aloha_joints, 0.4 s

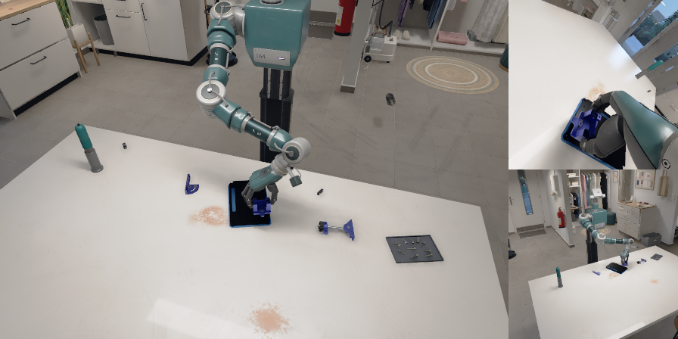R joints 63 -7 -92 65 43 -110 140, 514 106 93, -1 1 -100, 38 -93 -1, 52, tips 15 13 124, 24 80 125, 6 80 125, -10 43 56, -22 42 51. Torso joints 762. Base. Camera 1220 302 886, -71 -22 -66, -30 95 0
[1.106, -0.123, -1.602, 1.133, 0.751, -1.914, 2.447, 0.54, 0.015, 0.013, 0.124, 0.024, 0.080, 0.125, 0.006, 0.080, 0.125, -0.010, 0.043, 0.056, -0.022, 0.042, 0.051, 0.762, 0.000, 0.000, 0.000]

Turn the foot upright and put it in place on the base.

[1.059, -0.152, -1.630, 1.051, 0.704, -1.855, 2.450, 0.39, 0.016, 0.028, 0.122, 0.023, 0.072, 0.124, 0.006, 0.074, 0.124, -0.010, 0.043, 0.056, -0.021, 0.042, 0.051, 0.762, 0.000, 0.000, 0.000]
